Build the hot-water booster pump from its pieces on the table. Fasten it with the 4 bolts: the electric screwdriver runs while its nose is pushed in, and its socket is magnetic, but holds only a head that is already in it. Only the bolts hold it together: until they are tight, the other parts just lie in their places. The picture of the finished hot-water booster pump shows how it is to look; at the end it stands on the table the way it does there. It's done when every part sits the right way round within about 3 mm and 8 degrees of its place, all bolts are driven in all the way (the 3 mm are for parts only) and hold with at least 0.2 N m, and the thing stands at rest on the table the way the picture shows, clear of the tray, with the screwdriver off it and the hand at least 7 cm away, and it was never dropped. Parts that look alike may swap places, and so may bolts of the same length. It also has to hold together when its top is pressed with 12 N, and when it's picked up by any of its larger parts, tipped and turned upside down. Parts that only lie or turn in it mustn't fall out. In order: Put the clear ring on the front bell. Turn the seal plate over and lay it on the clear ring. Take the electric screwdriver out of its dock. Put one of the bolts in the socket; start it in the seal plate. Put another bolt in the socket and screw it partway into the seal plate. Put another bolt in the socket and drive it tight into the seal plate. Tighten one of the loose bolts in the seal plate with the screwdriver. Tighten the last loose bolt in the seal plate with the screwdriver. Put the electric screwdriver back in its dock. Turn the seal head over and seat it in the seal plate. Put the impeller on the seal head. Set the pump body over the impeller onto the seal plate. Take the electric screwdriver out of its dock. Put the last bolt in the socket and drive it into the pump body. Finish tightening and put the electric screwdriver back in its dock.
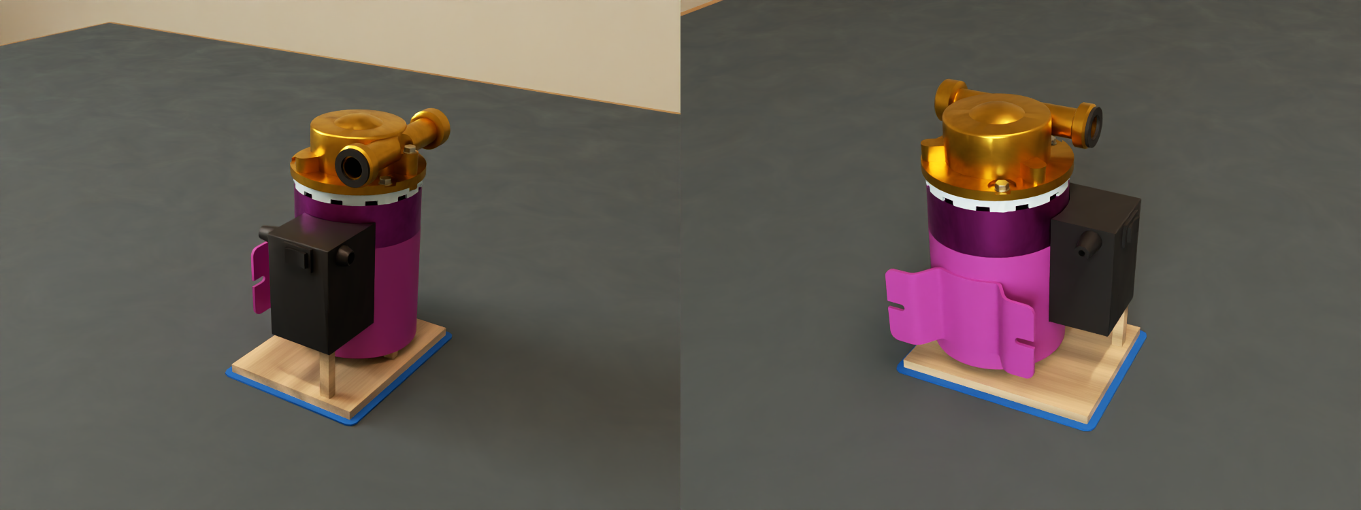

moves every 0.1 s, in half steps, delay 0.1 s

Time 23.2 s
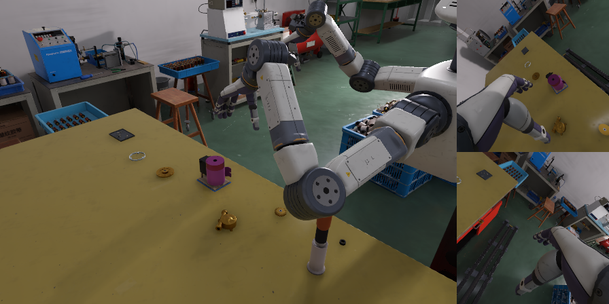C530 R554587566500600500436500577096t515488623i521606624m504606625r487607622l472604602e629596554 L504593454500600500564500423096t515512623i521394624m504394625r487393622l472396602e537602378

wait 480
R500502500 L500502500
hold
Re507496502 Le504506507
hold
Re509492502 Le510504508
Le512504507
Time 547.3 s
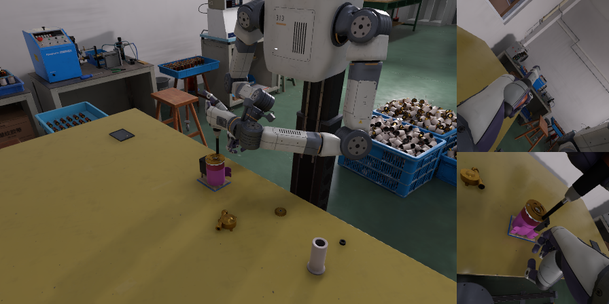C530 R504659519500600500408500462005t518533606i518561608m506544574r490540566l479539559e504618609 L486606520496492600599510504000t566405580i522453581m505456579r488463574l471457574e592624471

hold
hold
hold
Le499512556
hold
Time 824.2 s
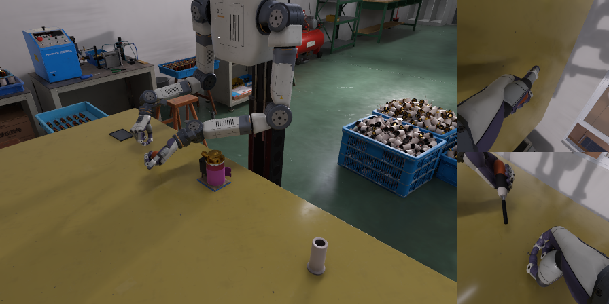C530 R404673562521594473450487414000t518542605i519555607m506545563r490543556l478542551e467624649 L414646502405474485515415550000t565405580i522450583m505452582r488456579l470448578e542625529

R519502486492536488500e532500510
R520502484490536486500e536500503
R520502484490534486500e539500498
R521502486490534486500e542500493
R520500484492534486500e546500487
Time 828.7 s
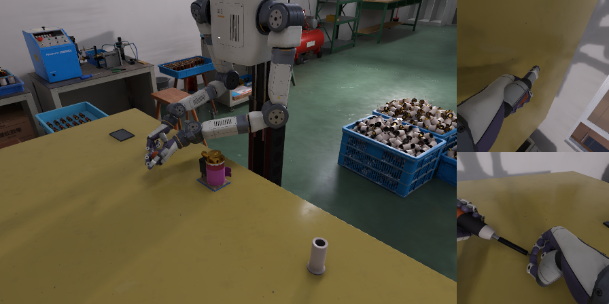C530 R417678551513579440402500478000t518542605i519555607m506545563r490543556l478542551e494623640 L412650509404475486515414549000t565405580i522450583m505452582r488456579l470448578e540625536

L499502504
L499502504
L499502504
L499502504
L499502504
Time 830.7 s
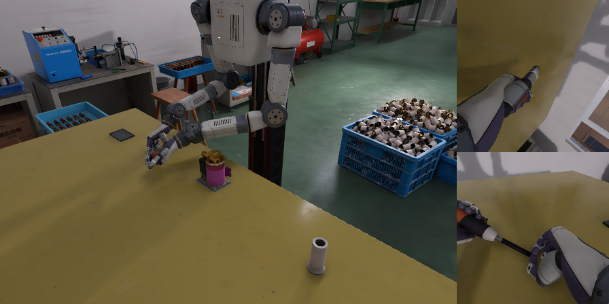C530 R417678552513579440402500478000t517542606i519555607m506545563r490543556l478542551e494623640 L412652511404475486515414549000t566405580i522450583m505452582r488456579l470448578e539626537

L499502504
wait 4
Le495504555
Le495504555
Le498502530
hold
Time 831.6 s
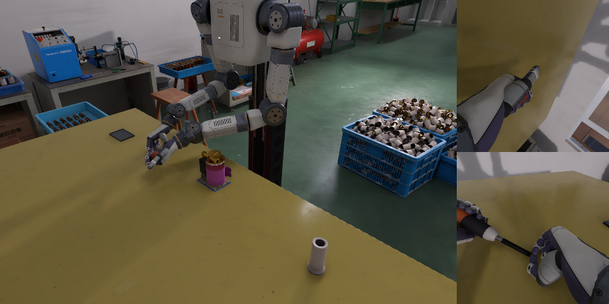C530 R417678552513579440402500478000t517542606i519555607m506545563r490543556l478542551e494623640 L411652511404475486515414549000t566405580i522450583m505452582r488456579l470448578e539626544

L501498498
L502496493
L504494493
L504492491
L503492487
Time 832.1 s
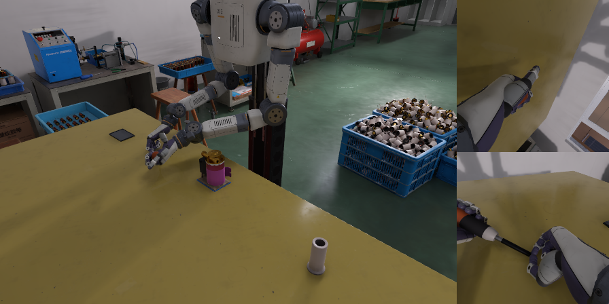C530 R417678551513579440402500478000t518542606i519555607m506545563r490543556l478542551e494623640 L412651510404475486515414549000t566405580i522450583m505452582r488456579l470448578e539626543

L502492485
hold
L501496496
hold
hold
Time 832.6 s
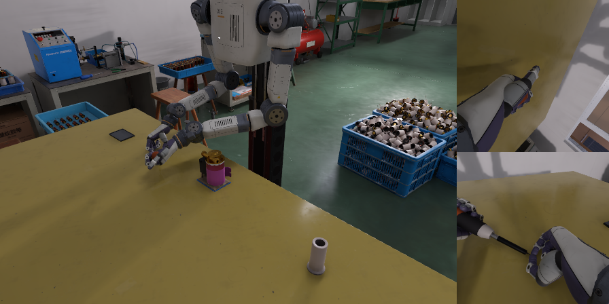C530 R417678551513579440402500478000t519542606i519555607m506545563r490543556l478542551e494623640 L412650508404475485515414549000t566405580i522450583m505452582r488456579l470448578e540626541

hold
Rt500503498i500498499
Rt501500500i500499500
Rt500498500i500502500 L500500500
Rt500495500i500505500
Rt499492500i499507500m500500502r500499502l500499501
Ri499504500m500499507r501497503l501498505
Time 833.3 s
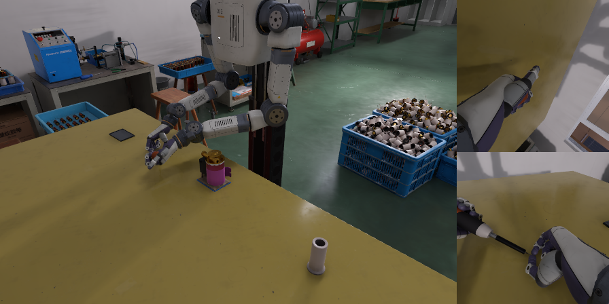C530 R417678551513579440402500478000t519538606i519559607m506545563r490543556l478542551e494623640 L412650508404475486515414549000t566405580i522450583m505452582r488456579l470448578e540626540

Rm500498508r500498506l500499503
Rm500499507r500499504l500498506
Rm500500505l500499504
Rt499499500m500500502r500500502 L499500498
Rm500500502r500500502l501500502 L501498496
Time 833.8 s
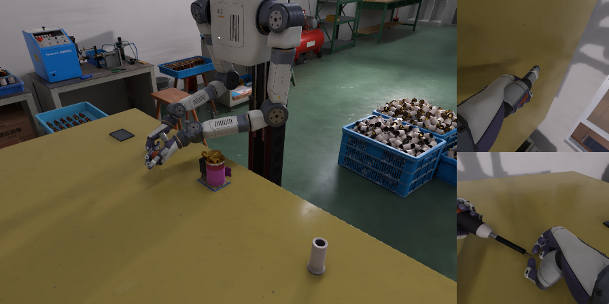C530 R417678551513579440402500478004t518533606i518561607m506543573r490541562l478539558e494623640 L412650508404475486515414549000t566405580i522450583m505452582r488456579l470448578e540626540

Rr500500502 L504494491
Rr500500502 L505490488
Rr500500502 L504486484
Rr500500502 L503488489
L500494494
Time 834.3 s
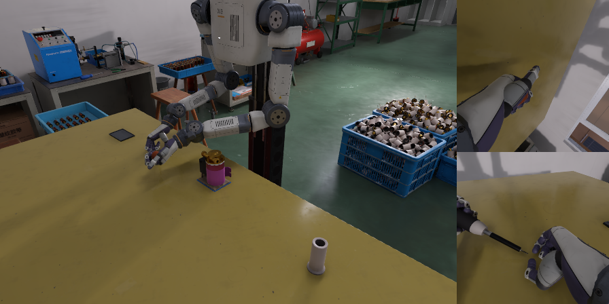C530 R417678551513579440402500478004t517533606i518561607m506543574r490540565l479539559e494623640 L413647505404475486515414549000t566405580i522450583m505452582r488456579l470448578e541626536

hold
hold
hold
hold
hold
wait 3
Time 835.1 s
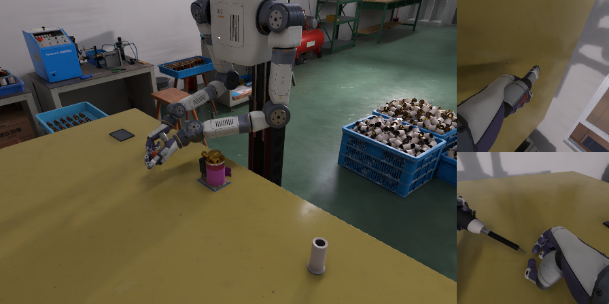C530 R417678551513579440402500478004t517533606i518561607m506543574r490540566l479539559e494623640 L413647505404475486515414549000t566405580i522450583m505452582r488456579l470448578e541626536

hold
hold
hold
hold
hold
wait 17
